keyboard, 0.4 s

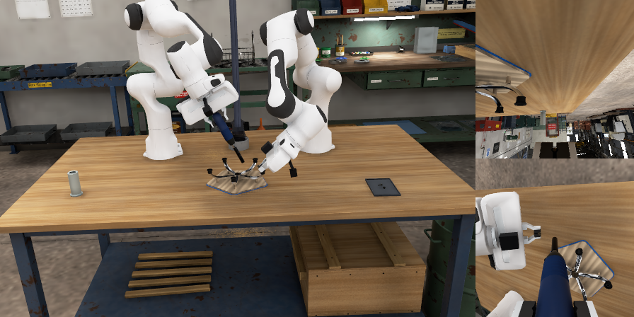R -82 426 1493, 44 90 1, -90 44 -1, 31. L 62 606 1495, -74 68 0, -4 -5 -100, 3. Camera 1493, -1 36 93, 100 4 0

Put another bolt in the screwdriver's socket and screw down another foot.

R> x31 L> a38 f1 s2 i3 q2 j2 x3
